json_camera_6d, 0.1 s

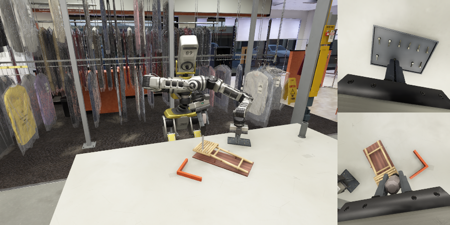R 192 57 998, 27 96 2, -78 23 -58, 27. L 459 197 1251, 2 94 33, 95 8 -29, 2. Base. Camera 630, -2 -94 -34
{"right": {"position": [0.192, 0.057, 0.998], "rotation": [0.565, -0.139, -0.813, -0.780, 0.229, -0.582], "gripper": 0.027}, "left": {"position": [0.459, 0.197, 1.251], "rotation": [0.300, -0.324, 0.897, 0.954, 0.082, -0.289], "gripper": 0.002}, "base": [0.000, 0.000, 0.000]}

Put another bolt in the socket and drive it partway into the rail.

{"right": {"position": [0.192, 0.057, 0.998], "rotation": [0.566, -0.135, -0.813, -0.780, 0.231, -0.582], "gripper": 0.000}, "left": {"position": [0.460, 0.199, 1.251], "rotation": [0.300, -0.324, 0.897, 0.954, 0.083, -0.289], "gripper": 0.003}, "base": [0.000, 0.000, 0.000]}
